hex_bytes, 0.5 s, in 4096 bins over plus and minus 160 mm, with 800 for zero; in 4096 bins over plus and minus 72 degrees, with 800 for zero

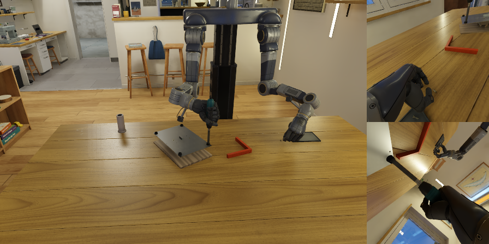R 127 471 946, 30 11 -95, 93 19 32, 0, tips 35 64 103, 20 38 68, 6 36 69, -9 32 65, -22 30 63. L 504 659 1112, -37 91 16, 40 1 92, 2, tips 18 -35 107, 19 -59 108, 6 -43 74, -10 -40 66, -21 -39 59. Base. Camera 677, -1 44 90, 100 2 0

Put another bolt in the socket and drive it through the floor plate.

800800800800800800FFF8008008008008008008008008008008008008008008007CE7C17EC62480AC3CFBC800800800800800800800800800800800800800800800800800800
